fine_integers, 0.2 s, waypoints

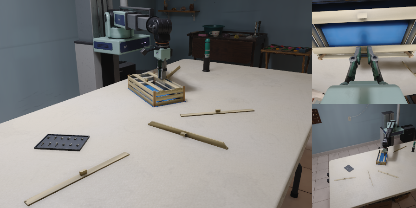R 657 -407 89, 0 -1 -100, -87 50 0, 17. Base. Camera 1399 -1550 449, -53 78 -35, 83 56 -1
65675,-40712,8908,15708,-27118,112,1683,0,0,0

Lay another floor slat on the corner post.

65675,-40713,8817,15701,-27106,79,3198,0,0,0
